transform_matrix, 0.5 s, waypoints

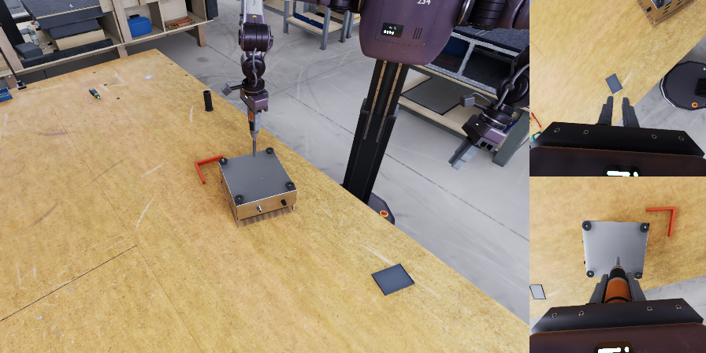R 473 -385 1111, 0 0 -100, -66 -75 0, 32. L 520 214 1173, 30 -30 -91, -95 -16 -26, 15. Base. Camera 1301 -23 1748, -66 -26 -70, -37 93 0
right matrix: 0.748 -0.663 0.001 0.473 -0.663 -0.748 -0.001 -0.385 0.002 0.000 -1.000 1.111; gripper: 0.032
left matrix: 0.065 -0.952 0.300 0.520 -0.942 -0.158 -0.297 0.214 0.330 -0.263 -0.906 1.173; gripper: 0.015
base: 0.000 0.000 0.000

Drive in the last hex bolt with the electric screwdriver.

right matrix: 0.565 -0.825 -0.002 0.457 -0.825 -0.565 -0.005 -0.481 0.003 0.004 -1.000 1.088; gripper: 0.000
left matrix: 0.066 -0.952 0.300 0.520 -0.941 -0.159 -0.297 0.214 0.331 -0.263 -0.906 1.173
